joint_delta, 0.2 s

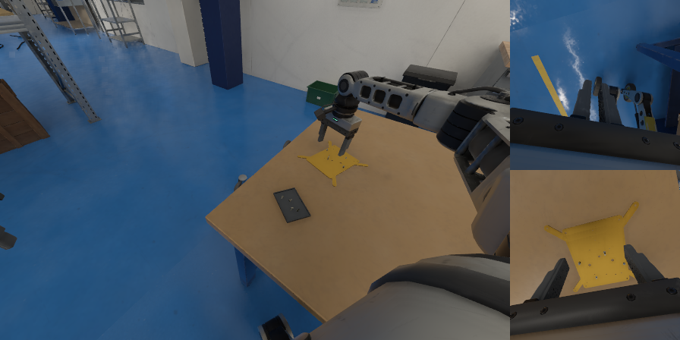R joints 72 61 -77 60 84 -83 -99, 489 -500 99, 0 1 -100, 99 13 0, 83. L joints 61 58 -49 107 80 -109 41, 420 300 197, 0 0 -100, -1 -100 0, 12. Torso joints 394. Base. Head -25 45. Camera 114 -34 510, 64 -30 -71, -42 -91 0

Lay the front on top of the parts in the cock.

R481520506476507520378505 B500500500 E501500
